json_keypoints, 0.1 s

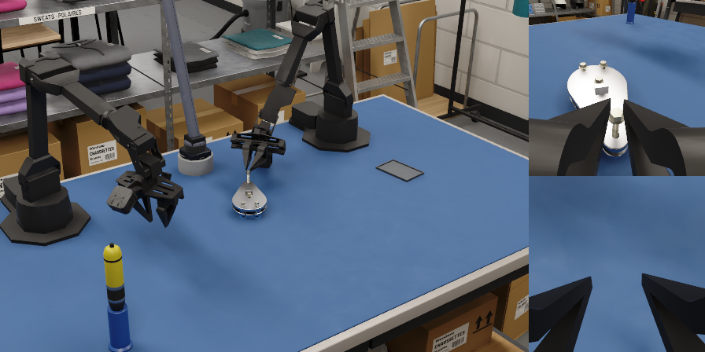R 418 -342 138, -8 16 -98, 91 41 -1, 40. L 200 48 71, 59 -72 -36, -77 -64 0, 10. Camera 1790 -1032 1016, -73 52 -45, 58 82 1
{"right": {"points": [427.9, -361.5, 256.2, 390.4, -354.4, 138.5, 445.4, -329.6, 137.9]}, "left": {"points": [129.1, 134.7, 113.7, 188.7, 38.6, 70.9, 211.9, 57.8, 70.7]}}

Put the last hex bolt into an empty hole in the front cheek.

{"right": {"points": [427.8, -361.6, 256.4, 390.4, -354.4, 138.7, 445.4, -329.6, 138.2]}, "left": {"points": [128.9, 134.7, 112.5, 190.2, 39.9, 69.7, 210.1, 56.5, 69.6]}}
